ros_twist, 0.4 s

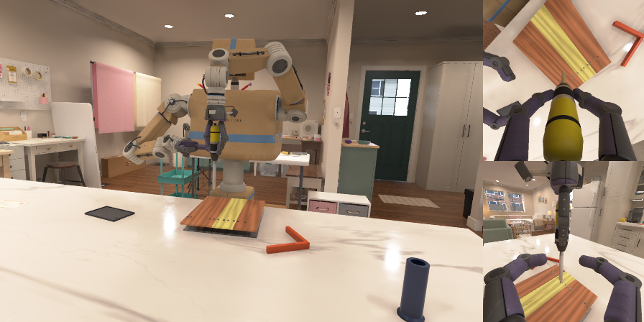R 364 -19 251, 61 79 0, 79 -61 0, 46, tips 0 -32 130, 0 30 130. L 407 44 260, 0 0 -100, 56 83 0, 25, tips 0 21 146, 0 -21 146. Base. Camera 1319 361 378, -96 -24 -16, -24 97 4

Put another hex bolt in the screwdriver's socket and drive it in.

right_twist: {linear: {x: -0.009, y: -0.019, z: 0.034}, angular: {x: 0.00, y: -0.01, z: 0.06}}
right_gripper: {position: 0.046}
right_thumb: {thumb_x: 0.000, thumb_y: 0.000, thumb_z: 0.000}
right_index: {index_x: 0.000, index_y: 0.000, index_z: 0.000}
left_twist: {linear: {x: 0.001, y: 0.001, z: -0.020}, angular: {x: 0.01, y: 0.01, z: -0.03}}
left_gripper: {position: 0.010}
left_thumb: {thumb_x: 0.000, thumb_y: 0.000, thumb_z: 0.000}
left_index: {index_x: 0.000, index_y: 0.000, index_z: 0.000}
cmd_vel: {linear: {x: 0.000, y: 0.000}, angular: {z: 0.000}}
